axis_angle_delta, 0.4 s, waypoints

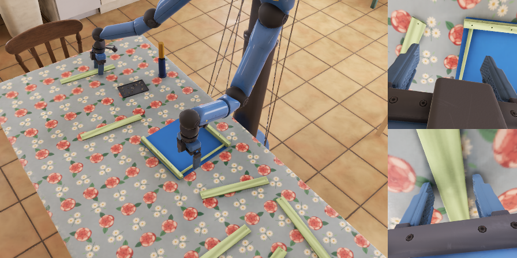R 523 -588 14, 17 -3 -99, 13 99 -1, 58. L 552 323 178, 0 0 -100, 0 -100 0, 94. Base. Camera 1136 1106 1414, -41 -53 -74, -81 59 2

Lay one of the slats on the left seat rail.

right position: 0.0 0.0 -0.2; rotation: 0.00 0.03 -1.00 0.5; gripper: 2.5
left position: 0.0 0.0 0.0
base: 0.0 0.0 0.0
